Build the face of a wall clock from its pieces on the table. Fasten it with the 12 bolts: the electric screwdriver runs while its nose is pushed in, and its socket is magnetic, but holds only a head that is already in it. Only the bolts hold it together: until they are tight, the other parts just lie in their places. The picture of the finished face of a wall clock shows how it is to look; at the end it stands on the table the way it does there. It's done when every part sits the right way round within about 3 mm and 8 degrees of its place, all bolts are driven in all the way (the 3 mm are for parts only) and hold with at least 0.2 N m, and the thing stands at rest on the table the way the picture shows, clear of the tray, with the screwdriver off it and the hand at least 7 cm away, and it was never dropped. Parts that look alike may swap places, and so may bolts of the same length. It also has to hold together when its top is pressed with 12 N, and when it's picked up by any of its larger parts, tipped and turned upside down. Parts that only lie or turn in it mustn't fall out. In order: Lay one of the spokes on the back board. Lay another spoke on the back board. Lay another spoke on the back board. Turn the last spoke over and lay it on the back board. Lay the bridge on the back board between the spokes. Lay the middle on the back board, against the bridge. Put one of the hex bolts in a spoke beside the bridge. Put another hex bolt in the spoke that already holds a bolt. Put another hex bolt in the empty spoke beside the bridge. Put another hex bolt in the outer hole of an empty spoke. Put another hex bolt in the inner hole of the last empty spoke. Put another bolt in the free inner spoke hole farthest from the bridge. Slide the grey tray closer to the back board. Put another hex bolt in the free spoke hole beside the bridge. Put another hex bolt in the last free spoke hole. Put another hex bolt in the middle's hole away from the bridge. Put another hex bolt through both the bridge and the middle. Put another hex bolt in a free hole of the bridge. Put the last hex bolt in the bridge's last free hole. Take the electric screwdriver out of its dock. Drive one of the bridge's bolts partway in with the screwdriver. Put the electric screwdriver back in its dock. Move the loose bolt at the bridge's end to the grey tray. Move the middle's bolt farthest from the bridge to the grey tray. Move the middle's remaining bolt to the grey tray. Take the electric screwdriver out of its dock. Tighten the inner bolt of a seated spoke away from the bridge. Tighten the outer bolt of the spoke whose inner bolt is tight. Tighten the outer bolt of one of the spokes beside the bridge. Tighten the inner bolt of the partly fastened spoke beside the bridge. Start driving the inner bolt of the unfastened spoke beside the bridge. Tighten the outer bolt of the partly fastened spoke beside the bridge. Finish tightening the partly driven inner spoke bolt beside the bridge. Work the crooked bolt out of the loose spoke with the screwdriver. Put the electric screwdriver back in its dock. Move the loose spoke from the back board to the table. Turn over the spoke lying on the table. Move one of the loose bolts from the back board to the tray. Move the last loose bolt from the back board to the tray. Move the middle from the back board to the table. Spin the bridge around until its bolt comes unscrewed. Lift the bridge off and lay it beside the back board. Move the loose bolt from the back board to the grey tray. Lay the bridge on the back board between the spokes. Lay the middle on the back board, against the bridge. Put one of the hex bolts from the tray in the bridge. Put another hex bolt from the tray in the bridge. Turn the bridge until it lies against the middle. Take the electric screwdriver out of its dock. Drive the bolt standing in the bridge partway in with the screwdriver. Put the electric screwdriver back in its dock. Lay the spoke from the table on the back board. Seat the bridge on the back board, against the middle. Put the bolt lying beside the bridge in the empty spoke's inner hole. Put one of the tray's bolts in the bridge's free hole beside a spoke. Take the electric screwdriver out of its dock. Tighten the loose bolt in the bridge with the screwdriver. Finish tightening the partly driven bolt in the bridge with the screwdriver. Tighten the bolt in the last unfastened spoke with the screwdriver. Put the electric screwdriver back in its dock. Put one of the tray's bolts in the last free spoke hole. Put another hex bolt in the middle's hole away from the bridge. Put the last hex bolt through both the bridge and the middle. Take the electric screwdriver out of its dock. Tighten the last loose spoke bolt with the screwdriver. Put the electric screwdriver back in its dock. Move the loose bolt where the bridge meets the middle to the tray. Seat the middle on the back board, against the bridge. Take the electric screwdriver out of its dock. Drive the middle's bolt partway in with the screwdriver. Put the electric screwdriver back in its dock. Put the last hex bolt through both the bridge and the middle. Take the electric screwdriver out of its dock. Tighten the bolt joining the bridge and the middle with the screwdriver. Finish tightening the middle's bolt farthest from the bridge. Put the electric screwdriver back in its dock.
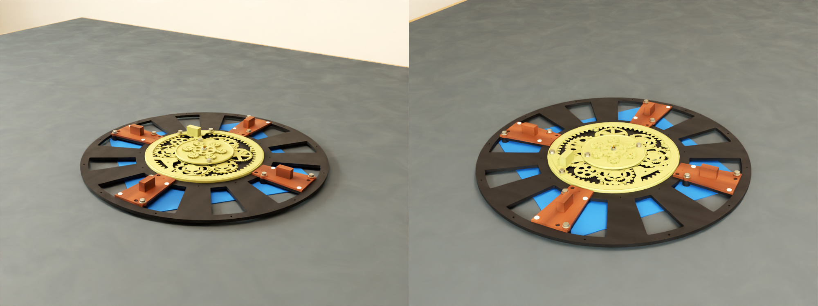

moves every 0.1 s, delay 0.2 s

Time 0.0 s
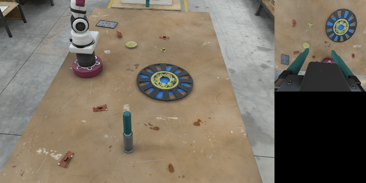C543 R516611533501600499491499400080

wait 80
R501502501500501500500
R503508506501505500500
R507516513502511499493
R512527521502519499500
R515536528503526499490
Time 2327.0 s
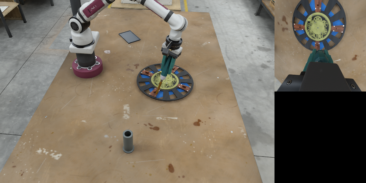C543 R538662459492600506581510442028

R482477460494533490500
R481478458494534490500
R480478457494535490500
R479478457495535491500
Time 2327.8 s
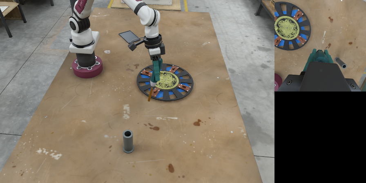C543 R523646426518597487502486401028

R477487455498536492500
R476489455499536493500
R476492455499536494500
R476494455499536494500
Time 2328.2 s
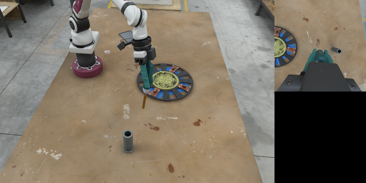C543 R513639408520595474451487414028

R476496456500536494500
R476498457501535495500
R476498460501533495500
R480498467501528496500
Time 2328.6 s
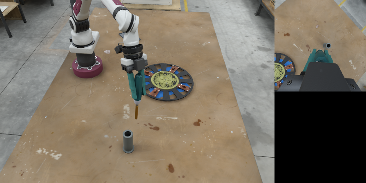C543 R503637390513593466414494450028

R487499477500519498500
R493500487500511499500
R497500494
hold
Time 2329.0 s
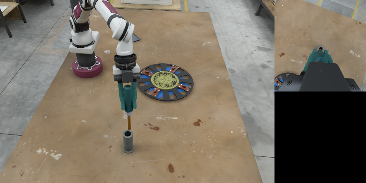C543 R495636376504594465401499487028

hold
hold
hold
hold
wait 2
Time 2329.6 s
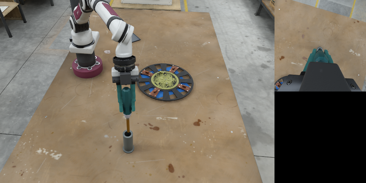C543 R494637375503594465400500491028

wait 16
R500506500
R500516500
R500530500501500501500
R500540500
R499542500
R499540500501500500500
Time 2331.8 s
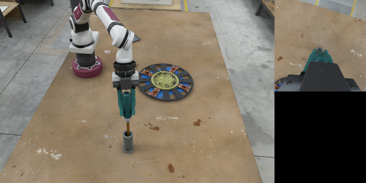C543 R494644374503594466400499491028

R500531500
R500522500
R500513501
R500508501
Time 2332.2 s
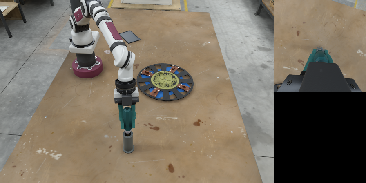C543 R494660374502594467400499491028

R500503500
hold
hold
hold
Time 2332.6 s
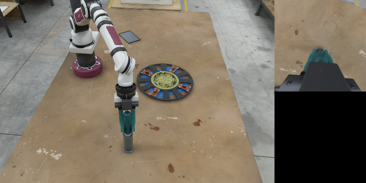C543 R494664374502594466400499491028

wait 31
R501501500500499500524
hold
R501500501500500499500
R500500500
hold
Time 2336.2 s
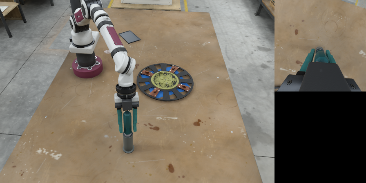C543 R494665374502594466401498490039

hold
R500499501
R500494502
R499486504
R499475508
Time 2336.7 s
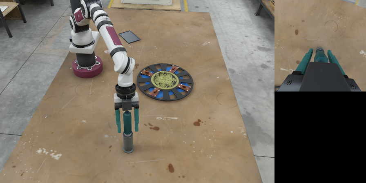C543 R494665374503594466400499490052

R500465512
R500460515
R500460516501499501500
R504470522501496502500
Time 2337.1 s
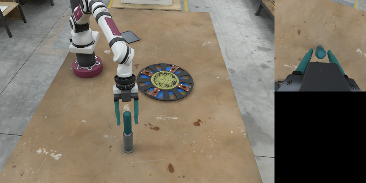C543 R494655377503594466400499490052

R509483529502493503500
R516500537503489504500
R522512542504485505500
R524519546505483506500
